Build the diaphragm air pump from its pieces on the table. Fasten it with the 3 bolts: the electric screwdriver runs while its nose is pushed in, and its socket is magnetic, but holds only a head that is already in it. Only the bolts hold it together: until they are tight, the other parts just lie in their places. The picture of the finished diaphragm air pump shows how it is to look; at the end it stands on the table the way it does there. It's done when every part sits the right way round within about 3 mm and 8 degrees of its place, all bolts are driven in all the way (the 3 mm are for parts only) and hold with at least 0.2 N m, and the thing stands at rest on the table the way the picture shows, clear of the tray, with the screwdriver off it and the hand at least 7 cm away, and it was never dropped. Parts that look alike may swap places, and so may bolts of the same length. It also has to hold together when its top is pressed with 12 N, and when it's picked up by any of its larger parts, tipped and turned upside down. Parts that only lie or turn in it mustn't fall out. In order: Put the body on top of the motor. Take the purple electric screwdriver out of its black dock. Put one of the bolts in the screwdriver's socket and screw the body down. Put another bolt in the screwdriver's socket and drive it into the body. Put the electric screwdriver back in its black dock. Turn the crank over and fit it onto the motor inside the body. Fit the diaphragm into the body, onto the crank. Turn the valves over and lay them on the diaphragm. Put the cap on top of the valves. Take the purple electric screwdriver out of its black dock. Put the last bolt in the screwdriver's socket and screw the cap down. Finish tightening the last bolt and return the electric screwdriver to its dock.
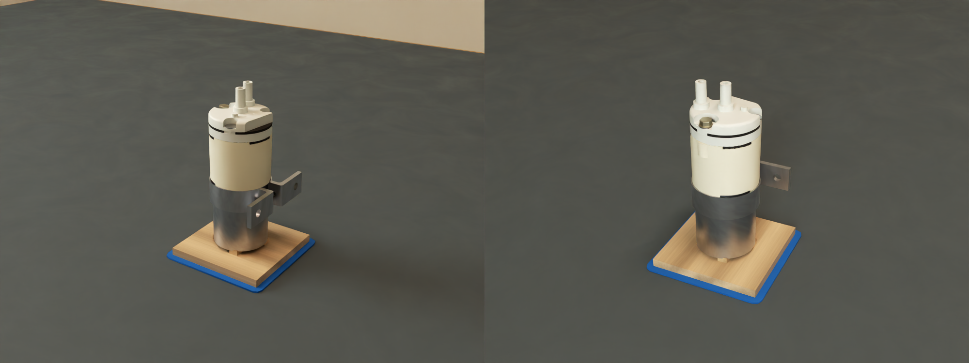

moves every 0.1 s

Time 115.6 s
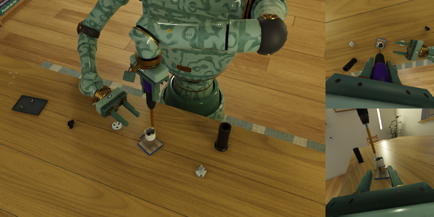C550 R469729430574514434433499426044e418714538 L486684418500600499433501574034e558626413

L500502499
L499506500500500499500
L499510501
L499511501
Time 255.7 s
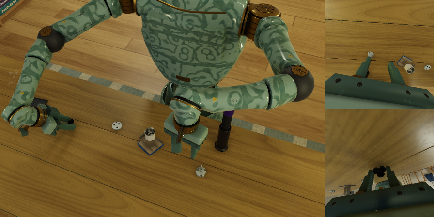C550 R410744440555574539443499582035e398683486 L510709384501600500416500554050e581657401

R504485500498497500500
R509483500497495501500
R514484500496492501500
R519487500494489501500
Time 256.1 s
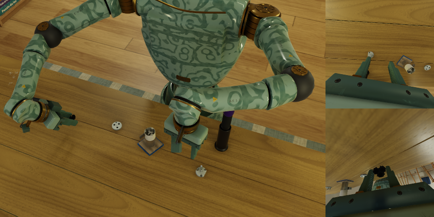C550 R414738440551576539437502578035e396680488 L511709384501600500416500554050e581657401

R523489499493487502500
R525491498491485502500
R526493498491484502500
R527495498491484502500 L500499501499500500500
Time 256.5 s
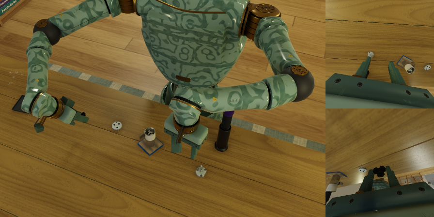C550 R424734439540583540422508562035e395679488 L511709384501600500416500554050e581657401

R527495497491484502500
R528494497490484502500
R529493497490484502500
R528492497491484502500
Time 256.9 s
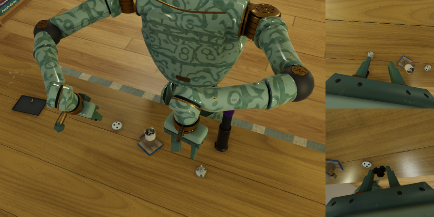C550 R436732437528589535409513539035e397678486 L510709385501600500416501554050e581657401

R528492496491484502500
R529492496491484502500
R529492496490483502500
R528492496490483503500
